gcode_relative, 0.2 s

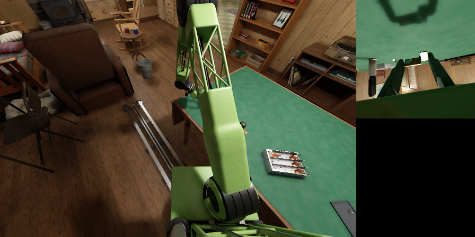R 711 -16 78, -14 -76 -63, 99 -11 -8, 55. Base. Head 0 54. Camera 13 195 790, 59 0 -81, 0 -100 0

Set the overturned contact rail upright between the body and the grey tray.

G91 G1 X-9.8 Y3.2 Z20.2 A3.6 B7.3 C-5.8 S45.6
